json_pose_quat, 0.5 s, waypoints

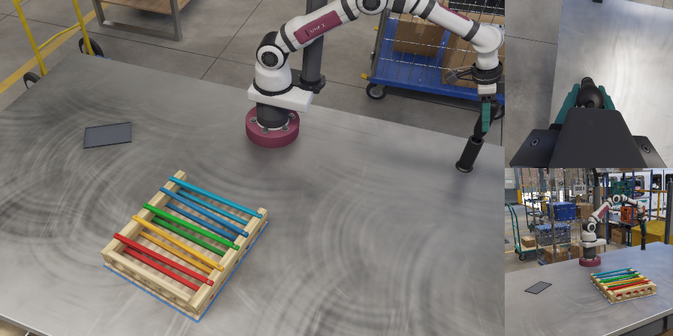R -39 580 934, -1 29 -96, 100 6 0, 35. Camera 1027 354 1741, -63 -26 -73, -36 93 -2
{"arm": {"position": [-0.039, 0.580, 0.934], "rotation": [0.107, -0.677, -0.721, -0.103], "gripper": 0.035}}

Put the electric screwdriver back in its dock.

{"arm": {"position": [-0.038, 0.580, 0.918], "rotation": [0.106, -0.677, -0.721, -0.103], "gripper": 0.000}}
